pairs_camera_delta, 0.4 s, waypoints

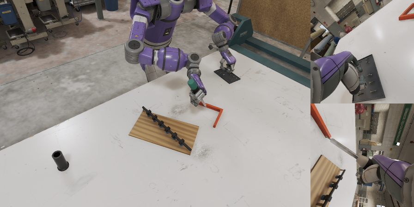R 156 4 972, -55 83 -11, 70 38 -60, 0, tips 35 63 103, 20 37 69, 6 36 68, -9 33 62. L 456 -207 1394, 1 73 68, -69 -49 54, 4, tips 17 -33 106, 18 -61 108, 6 -43 74, -10 -40 66. Base. Camera 1596, 1 -72 -69

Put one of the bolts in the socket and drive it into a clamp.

R: position x=-72 y=+49 z=-105 rotation rx=-7.9 ry=-7.7 rz=+22.9 thumb thumb_x=-1 thumb_y=+1 thumb_z=-1 index index_x=+1 index_y=+10 index_z=-11 middle middle_x=+0 middle_y=+7 middle_z=-11 ring ring_x=-1 ring_y=+10 ring_z=-9 | L: position x=+0 y=+0 z=+0 rotation rx=-0.2 ry=+0.1 rz=-0.1 grip=+1 thumb thumb_x=+0 thumb_y=+0 thumb_z=+1 index index_x=+0 index_y=+0 index_z=+0 middle middle_x=+0 middle_y=+0 middle_z=+0 ring ring_x=+0 ring_y=+0 ring_z=-1 | base forward=+0 left=+0 turn_left=+0.0
